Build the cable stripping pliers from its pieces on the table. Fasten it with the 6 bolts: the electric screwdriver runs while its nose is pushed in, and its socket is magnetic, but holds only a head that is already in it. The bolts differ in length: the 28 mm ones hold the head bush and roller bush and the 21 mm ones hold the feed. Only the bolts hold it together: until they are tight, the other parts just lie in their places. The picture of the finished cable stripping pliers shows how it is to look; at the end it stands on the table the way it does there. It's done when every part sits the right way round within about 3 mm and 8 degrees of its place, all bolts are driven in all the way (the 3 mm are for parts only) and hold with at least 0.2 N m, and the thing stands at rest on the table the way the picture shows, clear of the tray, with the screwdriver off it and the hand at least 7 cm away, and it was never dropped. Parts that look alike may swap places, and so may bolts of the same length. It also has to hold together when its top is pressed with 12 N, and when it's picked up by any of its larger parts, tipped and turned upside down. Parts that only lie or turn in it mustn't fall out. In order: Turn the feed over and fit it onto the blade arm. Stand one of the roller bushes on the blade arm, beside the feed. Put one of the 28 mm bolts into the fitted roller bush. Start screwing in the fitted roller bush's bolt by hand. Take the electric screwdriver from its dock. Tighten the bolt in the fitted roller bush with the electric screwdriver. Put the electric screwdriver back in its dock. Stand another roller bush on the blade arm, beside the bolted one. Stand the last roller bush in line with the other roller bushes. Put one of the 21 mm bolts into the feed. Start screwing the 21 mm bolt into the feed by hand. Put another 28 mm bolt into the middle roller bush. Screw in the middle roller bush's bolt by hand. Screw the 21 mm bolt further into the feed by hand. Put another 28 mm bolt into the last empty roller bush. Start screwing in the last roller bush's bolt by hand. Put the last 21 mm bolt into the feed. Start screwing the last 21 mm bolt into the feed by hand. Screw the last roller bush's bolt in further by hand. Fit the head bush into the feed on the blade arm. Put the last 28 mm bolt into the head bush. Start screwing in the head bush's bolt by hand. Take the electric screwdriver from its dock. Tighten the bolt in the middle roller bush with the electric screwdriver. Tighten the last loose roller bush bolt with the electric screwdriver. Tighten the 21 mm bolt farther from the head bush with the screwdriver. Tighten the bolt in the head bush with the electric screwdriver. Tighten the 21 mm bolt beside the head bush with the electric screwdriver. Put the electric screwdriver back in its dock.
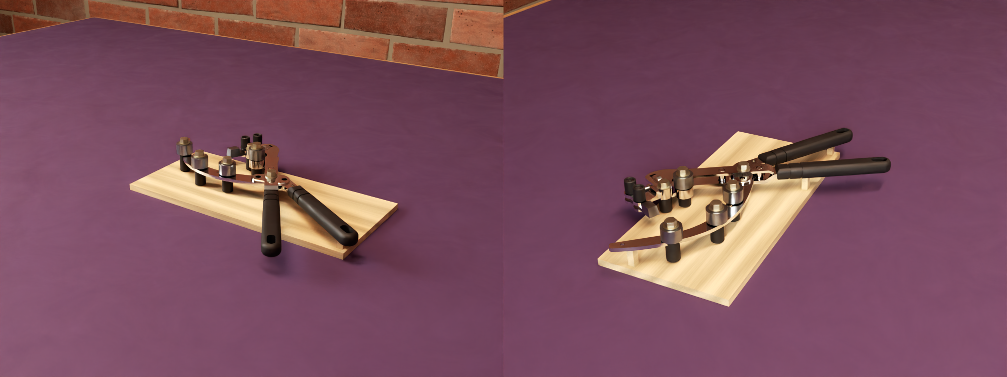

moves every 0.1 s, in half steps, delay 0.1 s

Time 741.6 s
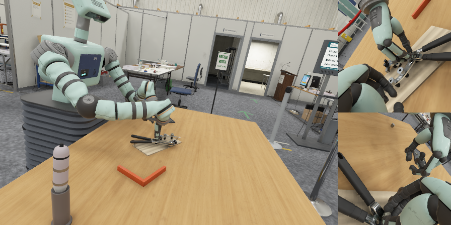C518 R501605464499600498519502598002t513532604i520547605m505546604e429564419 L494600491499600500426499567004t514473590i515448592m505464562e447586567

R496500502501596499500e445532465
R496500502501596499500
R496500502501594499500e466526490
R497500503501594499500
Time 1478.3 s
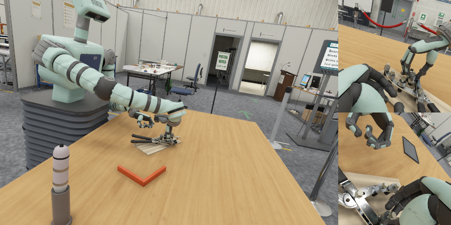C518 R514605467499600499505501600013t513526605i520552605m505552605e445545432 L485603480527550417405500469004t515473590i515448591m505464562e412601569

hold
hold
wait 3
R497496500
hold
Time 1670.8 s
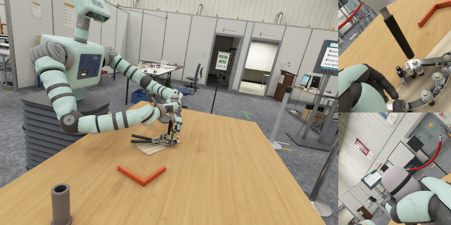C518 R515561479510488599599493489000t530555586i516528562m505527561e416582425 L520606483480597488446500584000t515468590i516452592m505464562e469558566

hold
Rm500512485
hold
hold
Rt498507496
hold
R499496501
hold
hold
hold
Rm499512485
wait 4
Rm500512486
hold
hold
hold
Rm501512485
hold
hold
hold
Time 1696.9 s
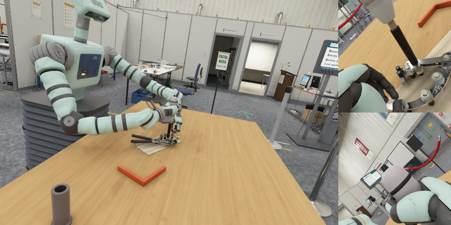C518 R515566479510489599599493489000t531555586i516528562m505528561e415584427 L519605484480597488446500584000t515468590i516452592m505464562e469558566

hold
hold
hold
Rm499512485
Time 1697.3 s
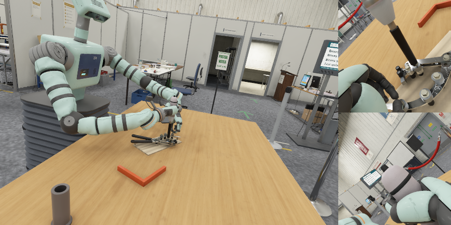C518 R515566479510489599599493489000t531555586i516528562m505528561e415584428 L520606484480597488446500584000t515468590i516452592m505464562e469558566

hold
hold
R496496502
hold
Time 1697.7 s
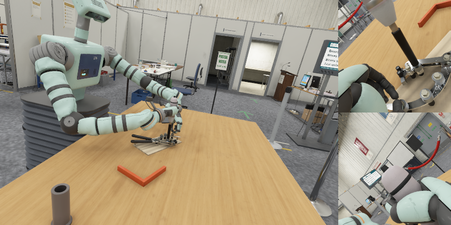C518 R515566479510489599599493489000t531555586i516528562m504528561e415584428 L520606483480597488446500584000t515468590i516452592m505464562e469558566

hold
Ri502508481m501512485
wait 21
Rm500512485
hold
hold
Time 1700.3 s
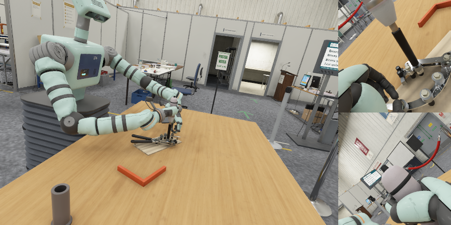C518 R515566479510489599599493489000t531555586i516528562m505528561e415584428 L520606483480597488446500584000t515468590i516452592m505464562e469558566

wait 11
R499498501
hold
R497500503
R497502500m499512486
R497502500
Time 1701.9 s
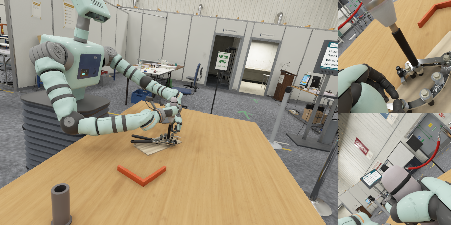C518 R515567479510489599599493489000t531555586i516528562m504528561e415584428 L519605484480597488446500584000t515468590i516452592m505464562e469558566

hold
R499502501
hold
Rm500512485
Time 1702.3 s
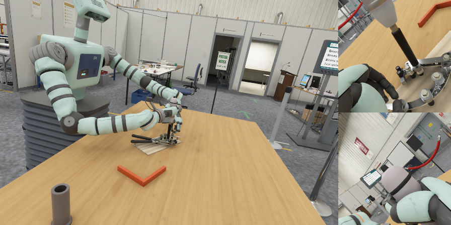C518 R515567479510489599599493489000t531555586i516528562m504528561e415584428 L519606484480597488446500584000t515468590i516452592m505464562e469558566

hold
Rt497507496
Rm501512485
R497502500
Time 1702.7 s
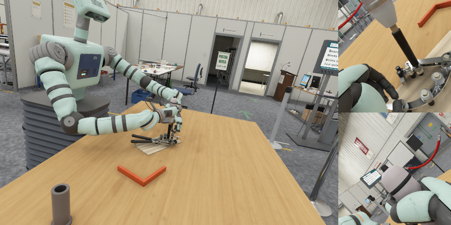C518 R515567479510489599599493489000t531555586i516528562m504528561e415584428 L520606484480597488446500584000t515468590i516452592m505464562e469558566

hold
hold
hold
hold
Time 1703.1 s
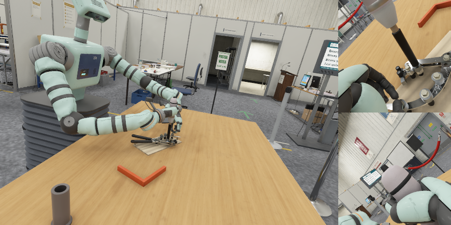C518 R515567479510490599599493489000t531555586i516528562m505528561e415584428 L519606484480597488446500584000t515468590i516452592m505464562e469558566

R499502501
hold
hold
R499502501
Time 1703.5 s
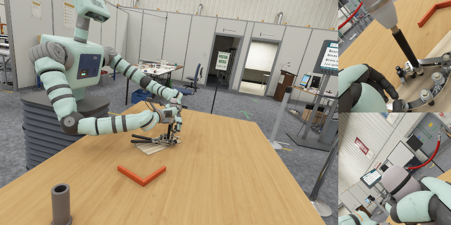C518 R515567479510490599599493489000t531555586i516528562m505528561e415584428 L519605484480597488446500584000t515468590i516452592m505464562e469558566

hold
R499502499t498508495m499512485
hold
hold
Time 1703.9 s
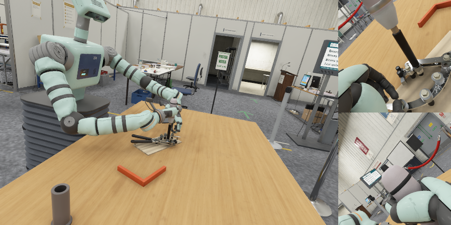C518 R515568479510490599599493489000t531555586i516528562m504527561e415584428 L519605484480597488446500584000t515468590i516452592m505464562e469558566

R499502501
R499502501
hold
R497502500
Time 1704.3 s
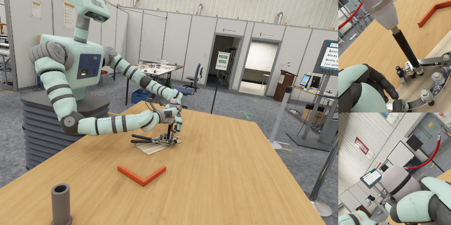C518 R515568479510490599599493489000t531555586i516528562m504528561e415584428 L519605484480597488446500584000t515468590i516452592m505464562e469558566

Rm500512485
hold
R500502500
hold
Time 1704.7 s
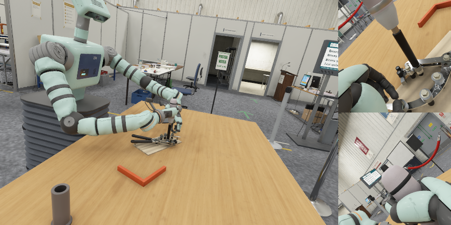C518 R515568479510490599599493489000t531555586i516528562m504527561e415584429 L519605484480597488446500584000t515468590i516452592m505464562e469558566

hold
hold
hold
hold
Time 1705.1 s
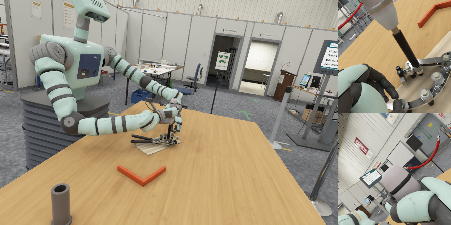C518 R515568479510490599599493489000t531555586i516528562m504527561e415584428 L519605484480597488446500584000t515468590i516452592m505464562e469558566

Ri501509482
Rm501512486
hold
hold
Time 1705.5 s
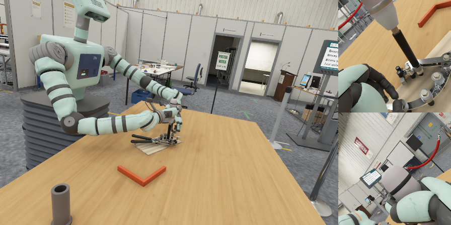C518 R515568479510490599599493489000t531555586i516528562m505528561e415584428 L519605484480597488446500584000t515468590i516452592m505464562e469558566

hold
hold
Rm500512485
hold
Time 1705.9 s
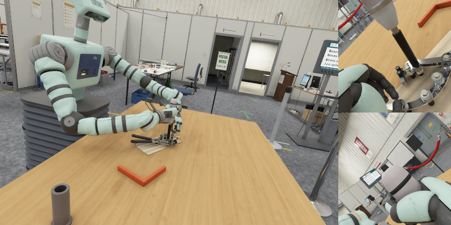C518 R515568479510490599599493489000t531555586i516528562m505528561e415584428 L519605484480597488446500584000t515468590i516452592m505464562e469558566

hold
Rm499512485
L497498500
R497500500 L497502500
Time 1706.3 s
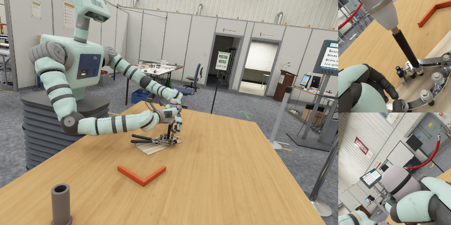C518 R515568479510490599599493489000t531555586i516528562m504528561e415584428 L519605484480597488446500584000t515468590i516452592m505464562e469558566

R497496500e501500501 L497504500
R499494501 L499504501
R499492501 L499502501
R497490500 L497502503
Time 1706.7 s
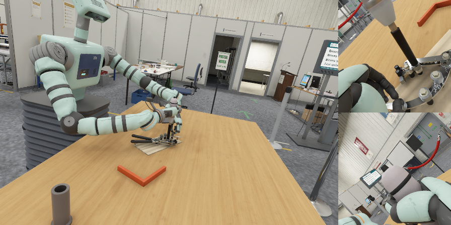C518 R515567479510489599599493489000t531555586i516528562m504528561e415584428 L519607483480597488446500584000t515468590i516453592m505464562e469559566

R497486500t497508495 Lt500501501
R499480501 L497500503
R506480503
R513480504m501512485
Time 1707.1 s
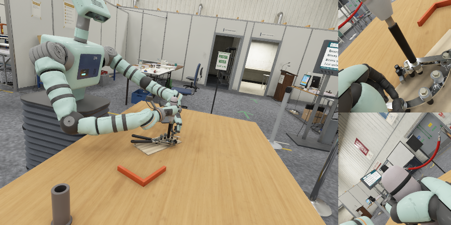C518 R515565479510488599599493489000t530555586i516528562m504528561e415583427 L519607484480597488446500584000t515468590i516453591m505464562e469559566

R517486505i502508481 L496496502
R517494505 L496492502i499499501
R509494503 L497488503t499502501
L497488503
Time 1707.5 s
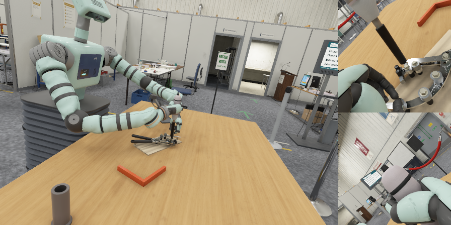C518 R519563480510488599599493489000t530555586i516528562m505528561e419581428 L519606484480597488446500584000t515468591i515452592m505464562e469559567

R496494502 Lt500500499
Lt500499499i500501499
L497496500
hold
hold
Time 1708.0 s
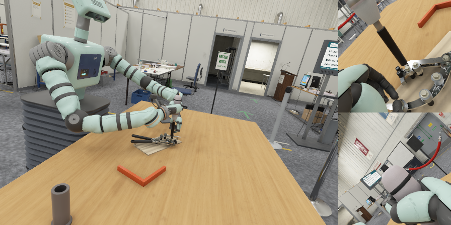C518 R519563480510488599599493489000t530555586i516528562m505528561e419581428 L519605484480597488446500584000t514469590i515453592m505464562e470558567

R497496503499500499500
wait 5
Rm500511485
hold
hold
Rt498508494
hold
hold
hold
hold
Rt498507496
hold
hold
hold
hold
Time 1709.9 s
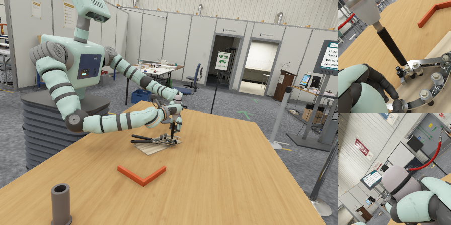C518 R519563480510488599599493489000t531555585i516528562m505528561e419581429 L519605484480597488446500584000t514469590i515453592m505464562e469558567

hold
hold
hold
hold
hold
hold
hold
Rm499512485
hold
hold
hold
hold
Rm501512485
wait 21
Rt497507496
hold
hold
Rm500512485
hold
hold
hold
hold
hold
hold
hold
hold
hold
hold
hold
Rt498507495
hold
hold
hold
hold
Rt498507496
hold
hold
hold
hold
hold
hold
hold
hold
hold
hold
hold
hold
Rt498508495
Rm499512485
hold
hold
Rt497508495
hold
Rm500512485
hold
Rm501512485
hold
hold
hold
hold
hold
hold
hold
hold
R497498500
R497502500
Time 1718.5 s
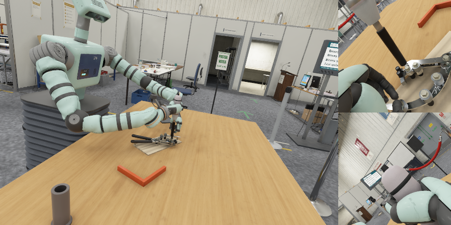C518 R519563480510488599599493489000t531555586i516528562m505528561e419581429 L519605484480597488446500584000t514469590i515453592m505464562e469558567

R497506500
R499508501
R499508501
R497504500
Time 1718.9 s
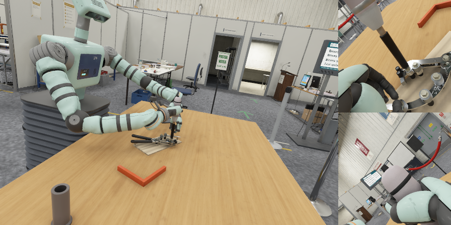C518 R519566480510488599599493489000t531555586i516528562m505528561e419582430 L519605484480597488446500584000t514469590i515453592m505464562e469558567

hold
R496498502
R496500502
hold
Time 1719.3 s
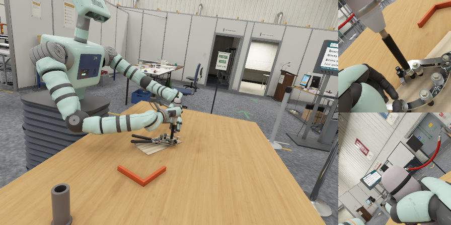C518 R519566480510488599599492489000t531555586i516528562m505528561e418582430 L519605484480597488446500584000t514469590i515453592m505464562e469558567

R499502501
R500502500
R500502500
R500504500t498508495
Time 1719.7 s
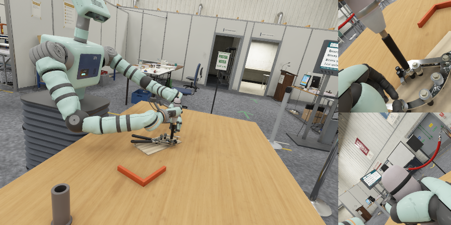C518 R519567480510489599599492489000t531555586i516528562m505528561e418582430 L519605484480597488446500584000t514469590i515453592m505464562e469558567

hold
R497502500
hold
hold
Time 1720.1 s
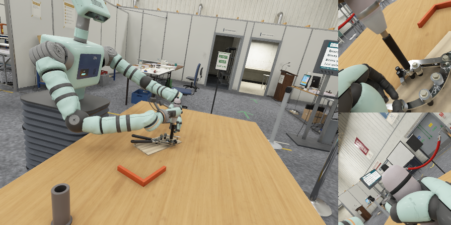C518 R519567480510489599599493489000t531555585i516528562m505528561e418582430 L519605484480597488446500584000t514469590i515453592m505464562e469558567

hold
hold
R497498500m499512485
hold
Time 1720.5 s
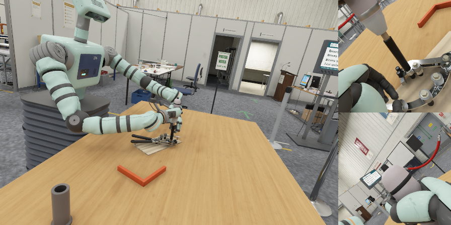C518 R519568480510489599599493489000t531555585i516528562m505528561e418583431 L519605484480597488446500584000t514469590i515453592m505464562e469558567

hold
hold
hold
hold
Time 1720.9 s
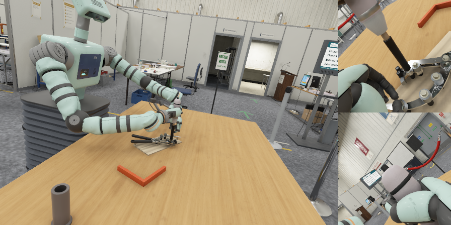C518 R519568480510489599599493489000t531555586i516528562m504528561e418583431 L519605484480597488446500584000t514469590i515453592m505464562e469558567

hold
hold
Rm500512485
hold
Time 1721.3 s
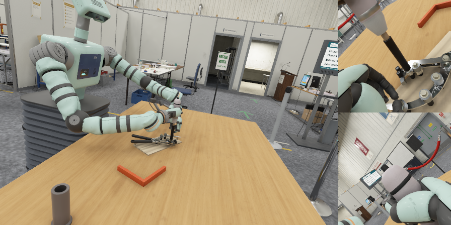C518 R519568480510489599599493489000t531555586i516528562m504528561e418583431 L519605484480597488446500584000t514469590i515453592m505464562e469558567

hold
hold
hold
hold
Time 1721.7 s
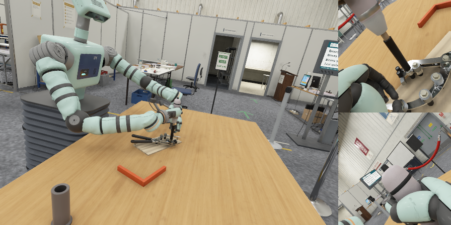C518 R519568480510489599599493489000t531555585i516528562m504528561e418583431 L519605484480597488446500584000t514469590i515453592m505464562e469558567

Ri501509482
Rm501512485
hold
hold
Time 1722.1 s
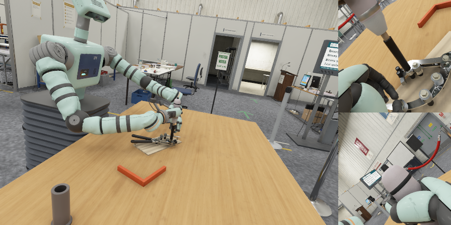C518 R519568480510489599599493489000t531555586i516528562m505528561e418583431 L519605484480597488446500584000t514469590i515453592m505464562e470558567

hold
hold
hold
Rm500512485
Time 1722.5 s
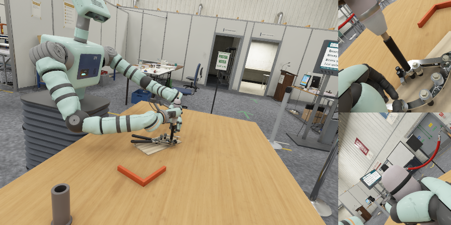C518 R519568480510489599599493489000t531555586i516528562m505528561e418583431 L519605484480597488446500584000t514469590i515453592m505464562e470558567

hold
hold
Rm499512485
hold
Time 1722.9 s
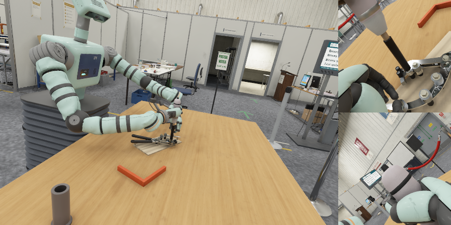C518 R519568480510489599599493489000t531555586i516528562m505528561e418583431 L519605484480597488446500584000t514469590i515453592m505464562e470558567

hold
hold
hold
hold
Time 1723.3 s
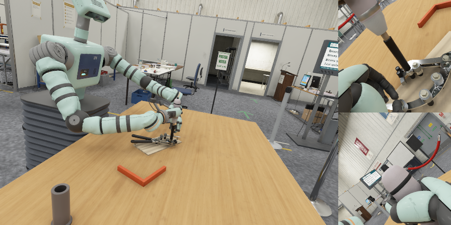C518 R519568480510489599599493489000t531555586i516528562m504528561e418583431 L519605484480597488446500584000t514469590i515453592m505464562e470558567

hold
hold
hold
Rm500512485
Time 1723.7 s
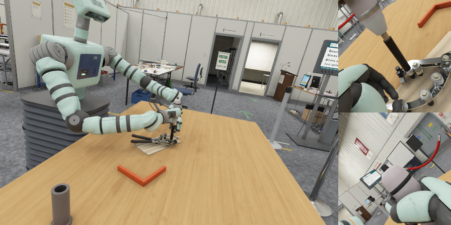C518 R519568480510489599599493489000t531555586i516528562m504528561e418583431 L519605484480597488446500584000t514469590i515453592m505464562e469558567

hold
hold
hold
hold
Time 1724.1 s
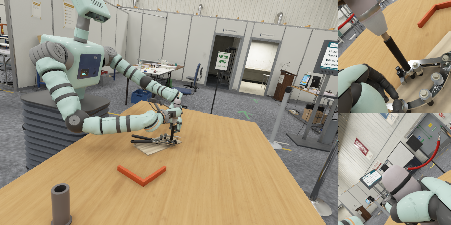C518 R519568480510489599599493489000t531555586i516528562m504528561e418583431 L519605484480597488446500584000t514469590i515453592m505464562e469558567

Rm501512485
R497500500
R497502500
Rt497509495
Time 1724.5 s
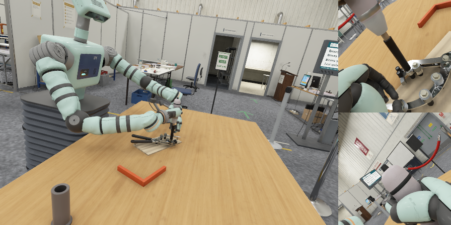C518 R519568480510489599599493489000t531555586i516528562m505528561e418583431 L519605484480597488446500584000t514469590i515453592m505464562e469558567

R497502500
hold
R499502501i502508481
Rm500512485
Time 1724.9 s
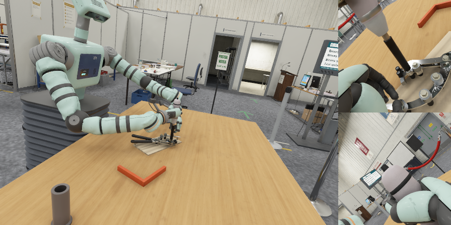C518 R519568480510489599599492489000t531555586i516528562m505528561e418583431 L519605484480597488446500584000t514469590i515453592m505464562e469558567

R499502499
Rm499512485
hold
hold
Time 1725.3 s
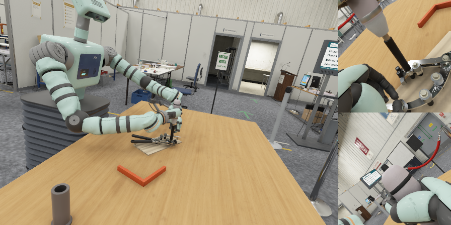C518 R519568480510489599599493489000t531555586i516528562m504528561e418583431 L519605484480597488446500584000t514469590i515453592m505464562e469558567

R500502500
hold
hold
R497502500
